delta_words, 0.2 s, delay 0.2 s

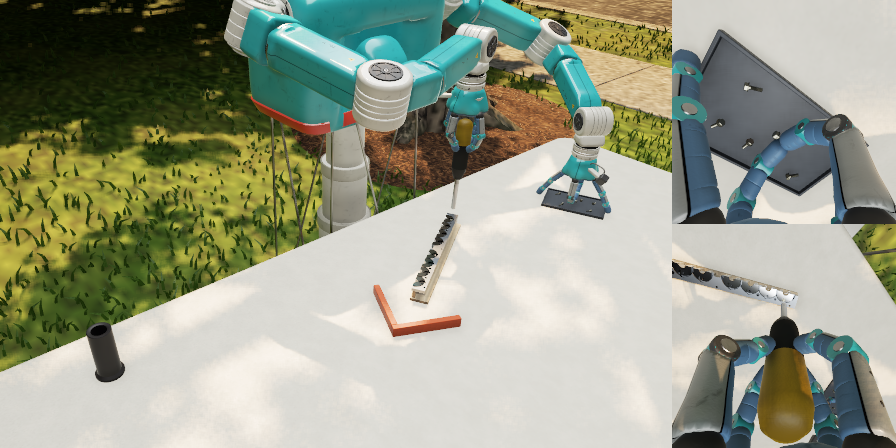R 274 513 1152, 0 100 1, 79 0 61, 26, tips 0 -19 123, 20 0 122, 0 21 123, -19 0 123. L 599 721 1271, 0 100 0, -56 0 -83, 0, tips 0 5 111, 84 0 118, 0 -6 111, -83 0 118. Base. Camera 734, 0 53 85, 100 0 0

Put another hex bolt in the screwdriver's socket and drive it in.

R up 1 close 15t500524486i468501479m498465475r534501476 L up 9 near 1 tipaway 0t500497498i493500503m500506496r506500503 B500500500
